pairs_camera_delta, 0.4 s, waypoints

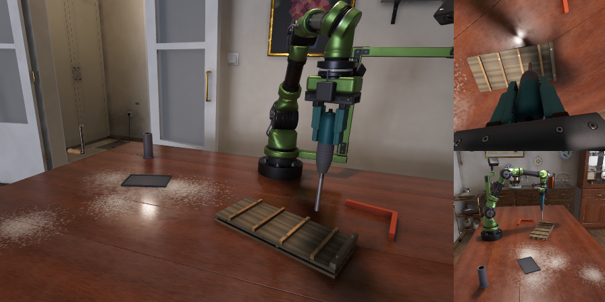R 212 -31 579, 0 95 31, 76 21 -62, 34. Camera 371, 3 -96 -27

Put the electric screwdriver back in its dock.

position x=-96 y=-63 z=+95 rotation rx=-0.2 ry=+11.0 rz=+5.0 grip=-9
